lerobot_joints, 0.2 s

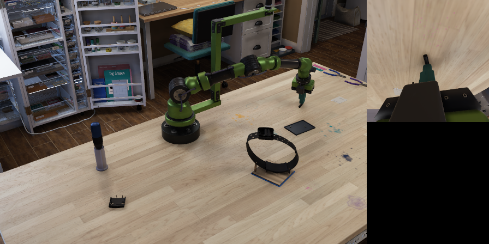R joints -60 70 40 45 -51 71 132, 136 623 786, -11 24 -97, -91 -41 0, 0. Camera 1307 -844 1757, -72 47 -52, 56 83 -3
{"j1.pos": -59.9, "j2.pos": 70.2, "j3.pos": 40.3, "j4.pos": 45.5, "j5.pos": -51.5, "j6.pos": 71.2, "j7.pos": 131.8, "grip.pos": 0}

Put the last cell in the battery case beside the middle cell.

{"j1.pos": -60.0, "j2.pos": 69.3, "j3.pos": 40.3, "j4.pos": 45.3, "j5.pos": -51.3, "j6.pos": 72.3, "j7.pos": 131.3, "grip.pos": 30}
